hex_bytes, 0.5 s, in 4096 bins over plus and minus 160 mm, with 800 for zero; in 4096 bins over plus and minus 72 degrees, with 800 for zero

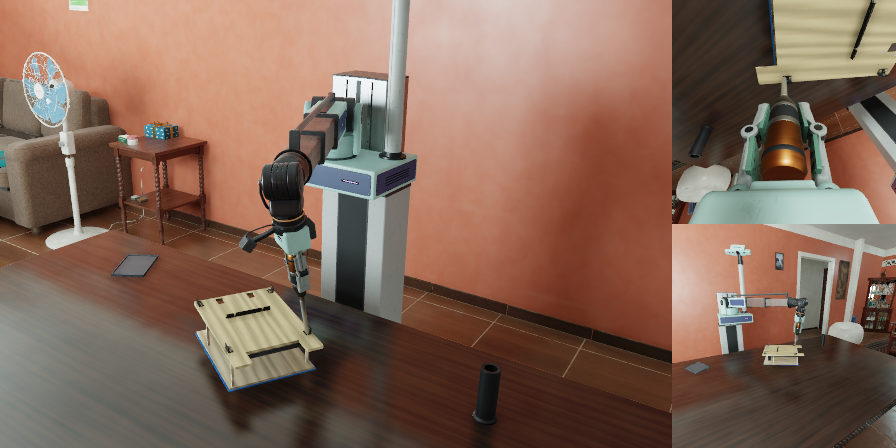R -63 565 1199, 13 98 17, -46 -9 88, 34. Base. Camera 792, 1 35 94, 100 -3 0

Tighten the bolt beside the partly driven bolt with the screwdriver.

80F80085E8047F37FEFFF800800800
